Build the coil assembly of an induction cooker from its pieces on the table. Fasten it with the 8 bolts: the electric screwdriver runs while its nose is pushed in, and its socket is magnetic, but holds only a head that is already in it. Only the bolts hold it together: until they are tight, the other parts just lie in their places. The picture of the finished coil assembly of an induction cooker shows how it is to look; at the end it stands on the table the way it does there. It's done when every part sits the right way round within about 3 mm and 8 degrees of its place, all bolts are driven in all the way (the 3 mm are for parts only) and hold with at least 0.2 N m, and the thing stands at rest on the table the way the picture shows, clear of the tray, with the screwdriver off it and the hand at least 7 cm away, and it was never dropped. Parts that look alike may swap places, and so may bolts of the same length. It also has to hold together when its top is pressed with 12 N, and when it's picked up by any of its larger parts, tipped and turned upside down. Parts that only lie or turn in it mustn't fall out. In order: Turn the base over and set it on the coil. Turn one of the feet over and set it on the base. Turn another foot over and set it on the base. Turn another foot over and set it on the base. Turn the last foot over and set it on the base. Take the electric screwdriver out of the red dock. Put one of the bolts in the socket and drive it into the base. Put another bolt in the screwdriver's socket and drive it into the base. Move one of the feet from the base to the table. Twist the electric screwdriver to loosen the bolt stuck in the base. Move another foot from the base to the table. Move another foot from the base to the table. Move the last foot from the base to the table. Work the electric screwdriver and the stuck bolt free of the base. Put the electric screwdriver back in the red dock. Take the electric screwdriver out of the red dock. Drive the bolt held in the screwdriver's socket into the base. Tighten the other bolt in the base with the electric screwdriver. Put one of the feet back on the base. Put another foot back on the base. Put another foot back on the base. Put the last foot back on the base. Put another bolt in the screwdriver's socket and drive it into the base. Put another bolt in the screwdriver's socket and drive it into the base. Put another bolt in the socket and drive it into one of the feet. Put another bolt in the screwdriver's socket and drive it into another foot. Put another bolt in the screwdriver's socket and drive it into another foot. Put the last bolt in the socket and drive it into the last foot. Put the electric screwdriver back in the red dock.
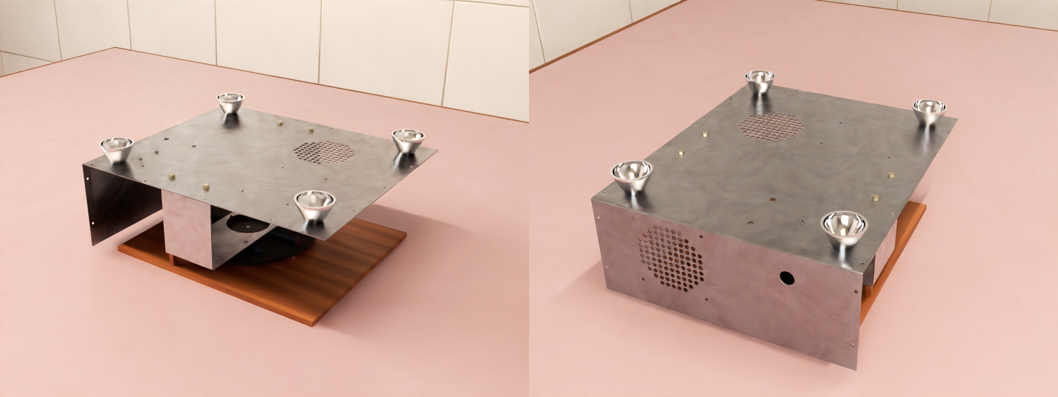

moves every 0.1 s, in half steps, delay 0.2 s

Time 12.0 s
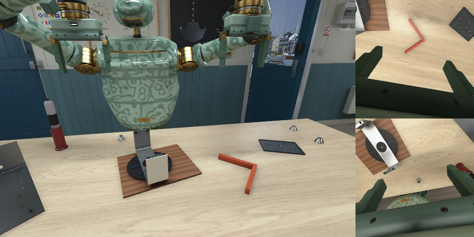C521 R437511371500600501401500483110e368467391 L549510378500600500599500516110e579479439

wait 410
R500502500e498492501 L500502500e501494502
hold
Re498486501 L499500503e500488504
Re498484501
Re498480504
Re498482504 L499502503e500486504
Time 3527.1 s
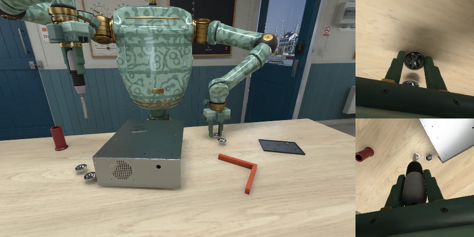C521 R427512376500600499592500460032e362458409 L544589425500600500597500523035e597491448

hold
hold
Le510530536
hold
hold
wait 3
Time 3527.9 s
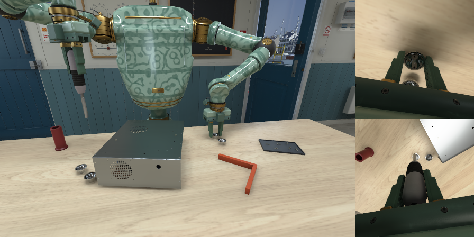C521 R427512376500600499592500460032e362458410 L544589425500600500597500523035e598495452

hold
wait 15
L501496502
L499484503
L498468501
L492450498
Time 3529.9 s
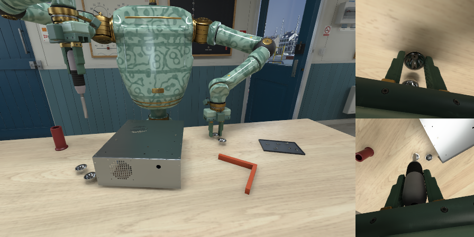C521 R427512376500600499592500460032e362458409 L544587425500600500597500523035e598494453

L485438495
L471422490
L457414486
L445420482
L433430475e464466433
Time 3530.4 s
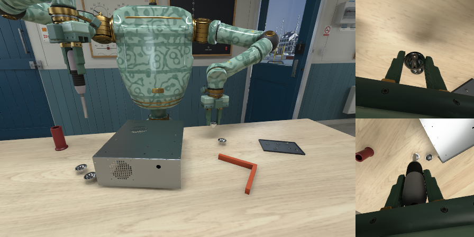C521 R427512376500600499592500460032e362458409 L538569423500600499597500524035e599486450

L420440471
L412446469501500502500
L407454469
L411466472
L420498476
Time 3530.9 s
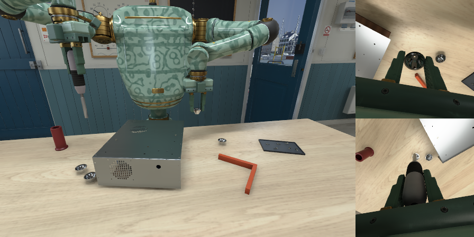C521 R427512376500600499592500460032e362458409 L513552414500600500597500524035e584478429

L434528483
L458542488
L479540492
R501496502 L493534497
L500526500500500500500
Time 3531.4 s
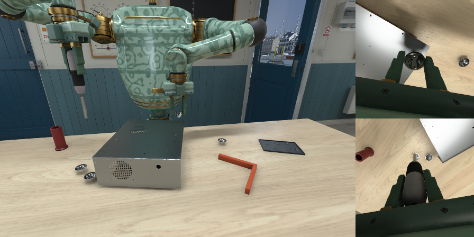C521 R427512376500600499592500460032e362458409 L500560409500600500597500524035e569483419

hold
L501504502
L501500502
hold
hold
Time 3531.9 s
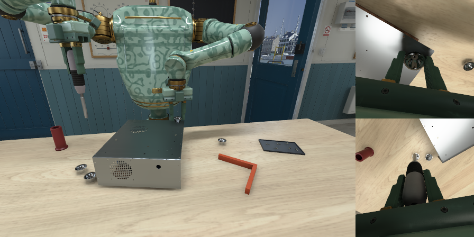C521 R427512376500600499592500460032e362458409 L501563409500600500597500524035e569485420

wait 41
L503500501
hold
L501502502
hold
hold
hold
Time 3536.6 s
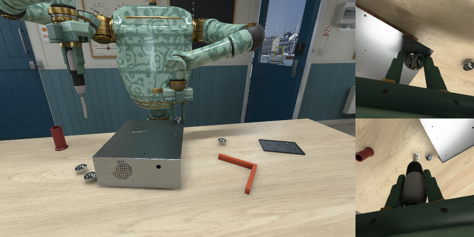C521 R427512376500600499592500460032e362458409 L501563410500600500597500524035e569486420

hold
hold
hold
Le498490497
hold
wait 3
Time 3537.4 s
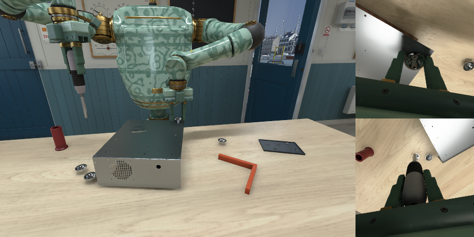C521 R427512376500600499592500460032e362458409 L501563409500600500597500524035e569484419

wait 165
L501500502500500500517
hold
hold
hold
L498492501
L498482501
L501470502
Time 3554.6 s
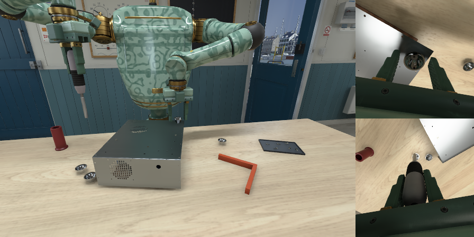C521 R427512376500600499592500460032e362458409 L501563410500600500597500524052e569484419

L504458502
L520456502
L543466502497502499500
L566490500495504499500
L582520500495504499500
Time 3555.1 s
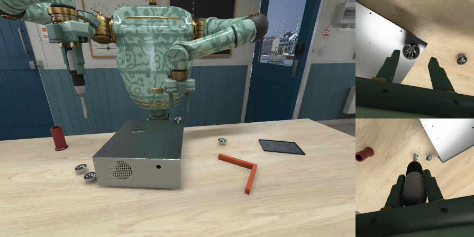C521 R426512376500600499592500460032e362458410 L505553410500600499597500523052e574477421

L584542501495502499500
L584550501495502499500
L583550502495504499500
L584552504495504499500
L580554506495502499500
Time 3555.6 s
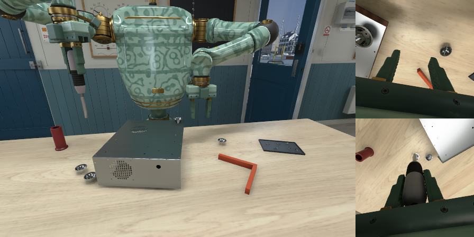C521 R426512376500600499592500460032e362458410 L528563410500600494598501520052e591482437

L576558503495502499500
L567556502496504498500
L550554502496502498500
L532546502
L514534501497500499500
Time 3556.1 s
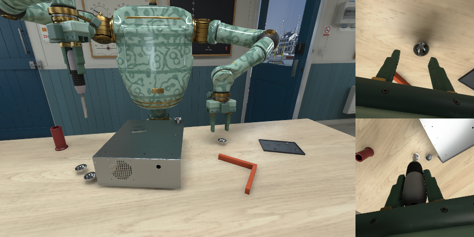C521 R427512376500600499592500460032e362458410 L548581411502600490599500517052e599489451

L503520501
hold
hold
hold
L500500500
hold
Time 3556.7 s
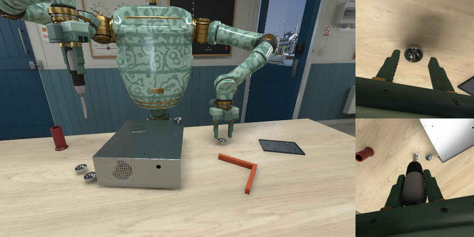C521 R427512376500600499592500460032e362458409 L549584411502599489599500517052e599491451

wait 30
L500502500
L498512501
L497518502
L497520499
L499516498
L500508500
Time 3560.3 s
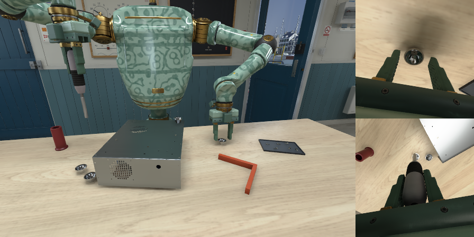C521 R427512376500600499592500460032e362458409 L549587411502599489599500517052e597493450

L501500502500502500479
hold
L500500500500500500500
hold
L498498501500500500495
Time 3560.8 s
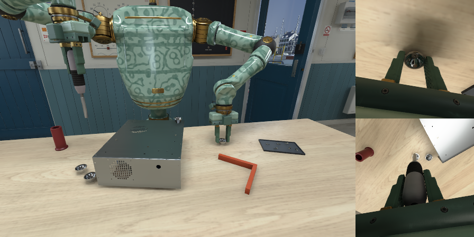C521 R427512376500600499592500460032e362458409 L549589410502599490599500516035e597494450

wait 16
L500492500
L500480500
L490466492
L477456477
L462450460
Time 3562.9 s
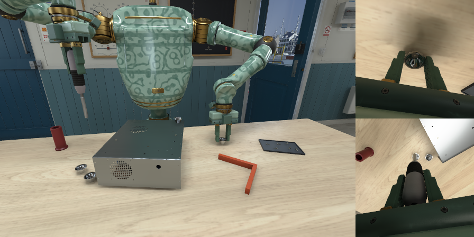C521 R427512376500600499592500460032e362458409 L548585410502599489599500516035e598492450

L450444444
L446446437
L444452433
L443458432
L438460428
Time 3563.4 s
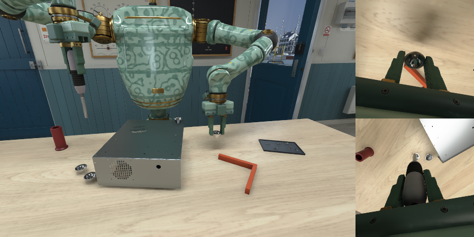C521 R427512376500600499592500460032e362458409 L535571394502599490599500516035e589487436

L436462429498500501500
L437460430
L443462432
L443466432
L439468429
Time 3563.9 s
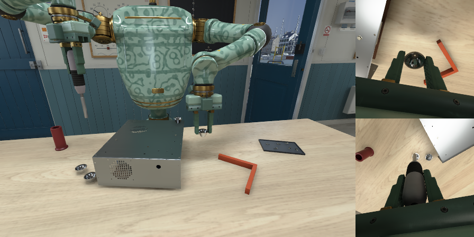C521 R427512376500600499592500460032e362458409 L518561374502599490599500516035e572483421

L435466427
L438480428
L442498430
L455516448
L473524470
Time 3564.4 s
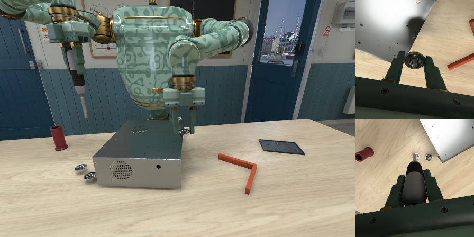C521 R426512376500600499592500460032e362458409 L501555354501600491599500516035e548484411

L488528488
L498526497
L501518502
L501506502
hold
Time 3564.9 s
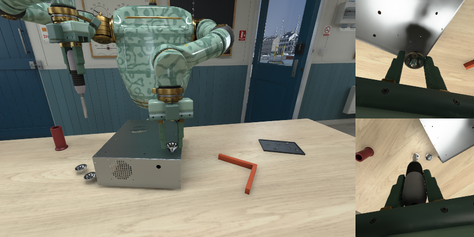C521 R427512376500600499592500460032e362458409 L497562350501599489599500516035e539488411

hold
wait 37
L499500503
L499502503
L500504500
L500502500
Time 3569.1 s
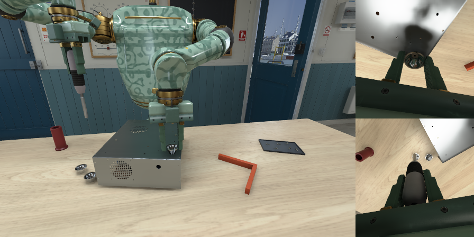C521 R427512376500600499592500460032e362458409 L497562350501599489599500516035e539489411

L499502503
hold
hold
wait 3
Le499514503
hold
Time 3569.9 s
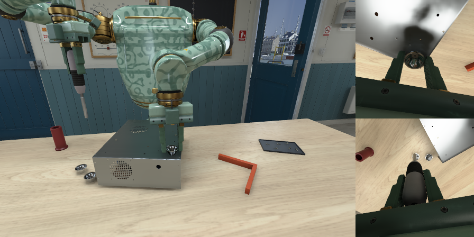C521 R427512376500600499592500460032e362458409 L497563350501599489599500516035e539489411

hold
hold
hold
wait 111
L500498500500500500517
hold
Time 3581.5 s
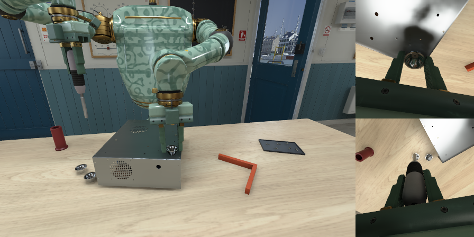C521 R427512376500600499592500460032e362458409 L497563350502599489599500516035e539491412

hold
hold
L501498502
L501488502
L501474502
L501458502
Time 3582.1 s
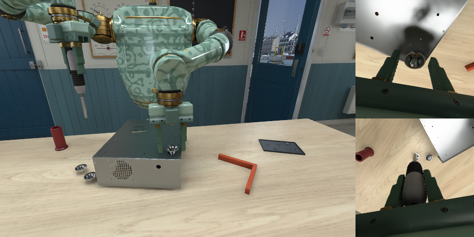C521 R427512376500600499592500460032e362458409 L497561350502599489599500516052e540490412

L503446498
L502450499
L499462503
L499480503
L499492503
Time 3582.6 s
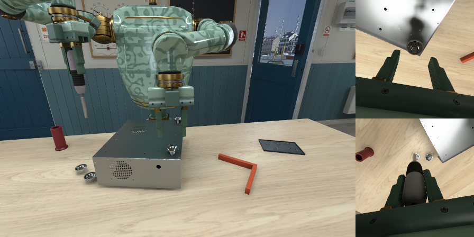C521 R426512376500600499592500460032e362458409 L497550350501599489599500516052e543484411

hold
hold
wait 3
B500498500
B500492500
B500485500
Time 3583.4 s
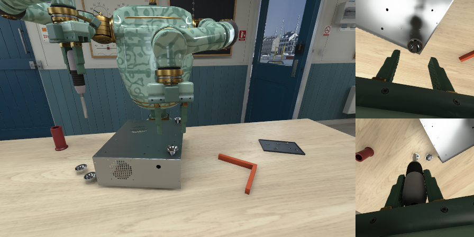C521 R426512376500600499592500460032e362458409 L497549350501599489599500516052e542484410

B500478500
B500471500
B500465500
B500459500
B500455500
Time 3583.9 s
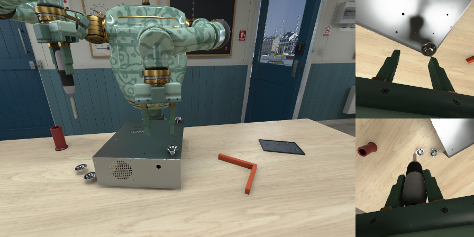C521 R413512374500600499592500460032e348458407 L484549348501599489599500516052e529484408

B500451500
B500448500
B500447500
B499446500
B499446500
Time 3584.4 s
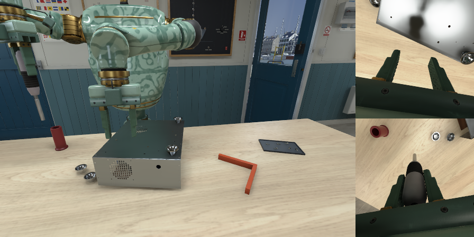C521 R386512369500600499592500460032e321458403 L456549344501599489599500516052e502484404

L501498502 B500447500
B500449500
B500452500
B500457500
B500462500
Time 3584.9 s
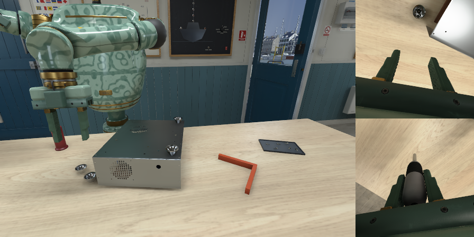C521 R360512365500600499592500460032e293458399 L431549340502599489599500516052e473484400

B500467500
B500474500
B500481500
B500488500
hold
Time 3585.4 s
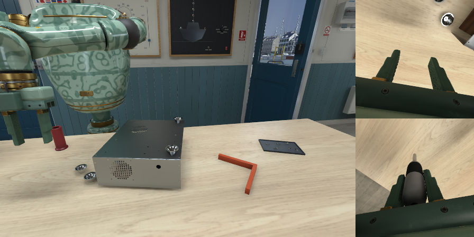C521 R341512362500600499592500460032e277458396 L412549337502599490599500516052e457484397

hold
hold
hold
hold
hold
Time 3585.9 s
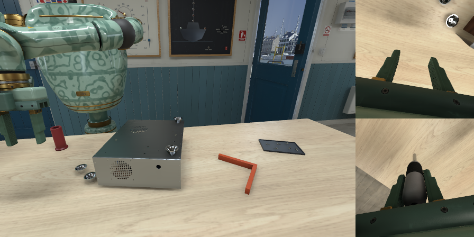C521 R340512362500600499592500460032e276458396 L411549337501599489599500516052e456484397

hold
hold
hold
hold
hold
hold
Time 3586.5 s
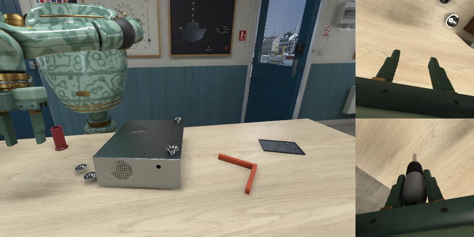C521 R340512362500600499592500460032e276458396 L411549337502599489599500516052e456484397

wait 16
L501494502500504500500
L502488503501508497500
L507482508502514496500
L511476510503524493500
L514474512505530492500
L515480514507532491500
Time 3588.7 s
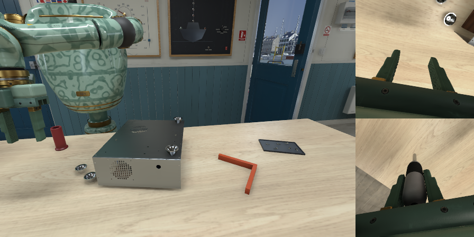C521 R340512362500600499592500460032e276458396 L412547338503600490600498508052e458482397

L514490515507534491500
L515496514507534491500
L518508515508534490500
L518520515508534490500
L517532518508534490500
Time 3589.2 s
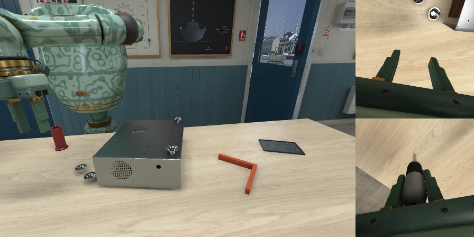C521 R340512362500600499592500460032e276458396 L416543341508599494596491476052e460481397

L514538520509534492500
L514542520509534492500
L516544516508534493500
L516546516509534495500
L518544515510532494500
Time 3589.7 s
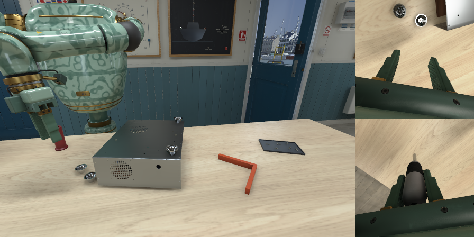C521 R340512362500600499592500460032e276458396 L420553346515599499582487444052e461488399

L519544516510532494500
L516544516510534494500
L518544515511534496500
L518544515511532496500
L518542515511532496500
